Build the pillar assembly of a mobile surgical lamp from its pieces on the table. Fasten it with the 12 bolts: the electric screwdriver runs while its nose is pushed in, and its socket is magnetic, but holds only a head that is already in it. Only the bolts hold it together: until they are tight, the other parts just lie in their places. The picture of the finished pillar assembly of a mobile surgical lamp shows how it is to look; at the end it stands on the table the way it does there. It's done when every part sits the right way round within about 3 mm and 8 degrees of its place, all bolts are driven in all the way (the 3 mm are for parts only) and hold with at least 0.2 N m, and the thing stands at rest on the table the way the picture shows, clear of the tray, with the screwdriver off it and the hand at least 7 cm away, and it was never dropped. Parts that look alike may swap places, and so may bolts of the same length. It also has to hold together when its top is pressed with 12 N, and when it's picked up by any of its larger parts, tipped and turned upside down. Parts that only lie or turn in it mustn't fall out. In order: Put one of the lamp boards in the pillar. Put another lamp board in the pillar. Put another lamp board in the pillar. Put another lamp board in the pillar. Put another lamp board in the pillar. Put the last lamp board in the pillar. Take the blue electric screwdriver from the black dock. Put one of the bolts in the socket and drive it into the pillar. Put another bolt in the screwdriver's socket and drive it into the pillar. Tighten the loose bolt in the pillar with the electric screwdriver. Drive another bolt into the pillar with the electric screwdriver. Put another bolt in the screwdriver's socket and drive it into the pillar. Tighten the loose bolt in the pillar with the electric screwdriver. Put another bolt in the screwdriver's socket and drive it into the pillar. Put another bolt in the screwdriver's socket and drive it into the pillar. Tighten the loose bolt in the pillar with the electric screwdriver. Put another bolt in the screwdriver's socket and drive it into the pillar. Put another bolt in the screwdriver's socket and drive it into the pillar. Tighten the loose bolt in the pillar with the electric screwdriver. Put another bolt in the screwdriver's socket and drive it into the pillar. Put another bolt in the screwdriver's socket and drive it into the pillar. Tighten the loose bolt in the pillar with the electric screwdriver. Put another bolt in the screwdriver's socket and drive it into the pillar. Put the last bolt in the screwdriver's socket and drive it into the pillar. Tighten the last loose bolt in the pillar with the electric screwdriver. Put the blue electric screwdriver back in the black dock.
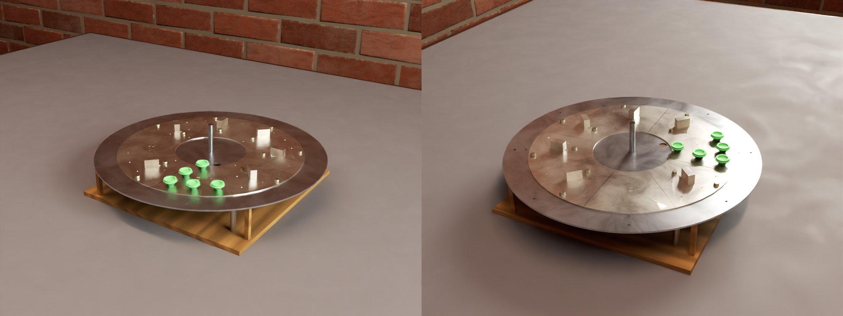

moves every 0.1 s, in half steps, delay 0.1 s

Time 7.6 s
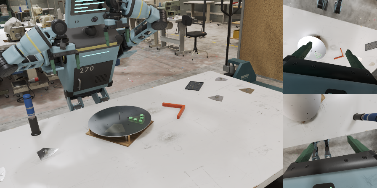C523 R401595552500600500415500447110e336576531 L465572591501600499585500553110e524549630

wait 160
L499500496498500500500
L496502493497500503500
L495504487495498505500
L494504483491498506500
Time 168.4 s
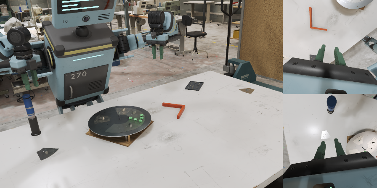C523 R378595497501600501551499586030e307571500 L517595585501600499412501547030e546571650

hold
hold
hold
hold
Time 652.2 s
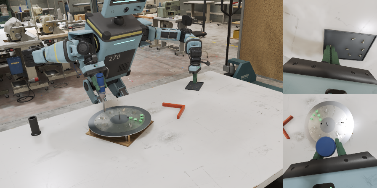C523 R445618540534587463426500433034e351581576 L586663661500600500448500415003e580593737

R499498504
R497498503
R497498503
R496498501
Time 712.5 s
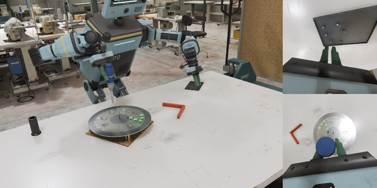C523 R457605535534587463426500433034e365577567 L586658633522594476574500568011e581596723

R493544495
R498538500 L500502500500500500500
R498524500
R500512500
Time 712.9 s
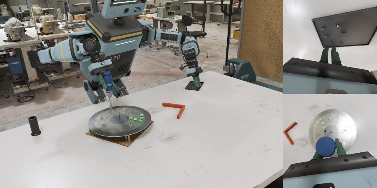C523 R455614534534587463426500433034e362580568 L586659633523594475574500568011e581596723

hold
hold
hold
hold
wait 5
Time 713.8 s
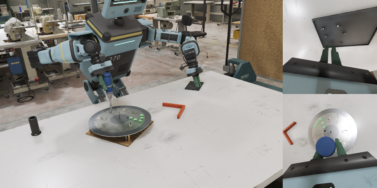C523 R455615534534587463426500433034e362580569 L586659633522594475574500568011e581596723

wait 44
L500500500500498500500
R500502502 L497500503500488500500
R500508502 L495502505500478500500
R500510502 L493504506500474500500
R500506502 L495506505500476500500
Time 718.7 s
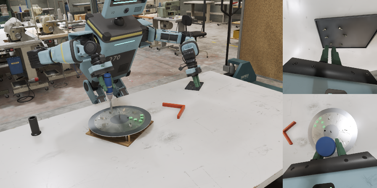C523 R455617534534587463426500433034e362580569 L585660634525594478565500576011e581597722

R500504502 L497508503500484500500
R500504502 L500510502
L500510502
L498508500
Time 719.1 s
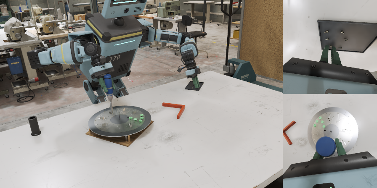C523 R455618534534587463426500433034e362581569 L585661634527594481558500582011e581598721

hold
hold
hold
hold
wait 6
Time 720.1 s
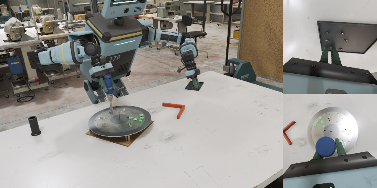C523 R455618534534587463426500433034e362581569 L585662634527594481558500581011e581599721

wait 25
R500500500 L500500502500500500496
R500500498
R500502498
R500502498
hold
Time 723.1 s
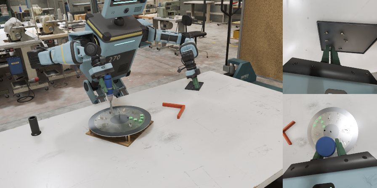C523 R455619534534587463426500433034e362581569 L585662635527594481558500581007e581598721

R502498502
R500498502e498492500
hold
R498498502
